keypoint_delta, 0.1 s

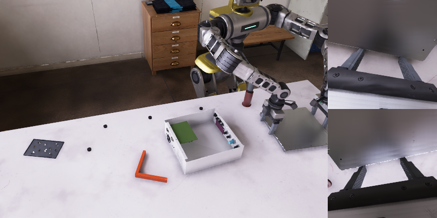R 500 934 973, -6 100 -1, 17 0 -99, 84. L 771 934 1020, 6 100 1, -17 -1 99, 84. Base. Camera 1710, 0 65 76, 100 0 0

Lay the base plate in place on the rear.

R514498528523498511496501499 L500499498506500493480499499
